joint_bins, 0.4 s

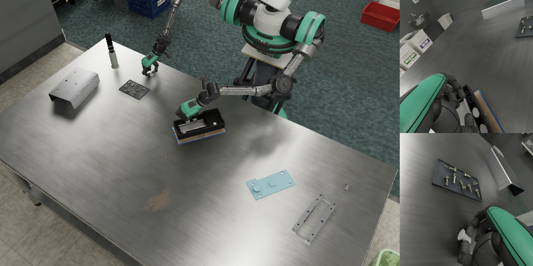R joints 45 103 -74 109 39 -29 74, 399 -543 -5, -1 -4 -100, 90 -44 1, 2, tips 18 34 106, 18 59 107, 7 44 66, -10 42 59, -21 41 54. L joints 70 -1 -52 59 51 -63 5, 618 -127 91, -9 -15 -99, -75 67 -3, 18, tips 17 -24 106, 17 -70 108, 7 -43 74, -10 -41 66, -22 -39 60. Torso joints 207. Base. Camera 1529 556 1349, -53 -35 -77, -55 83 -1

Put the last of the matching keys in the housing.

128 130 129 130 132 127 125 1 128 128 128 128 128 128 128 128 128 128 128 128 128 128 128 128 130 129 131 130 126 125 46 128 128 128 128 128 128 128 128 128 128 128 128 128 128 128 128 128 128 128
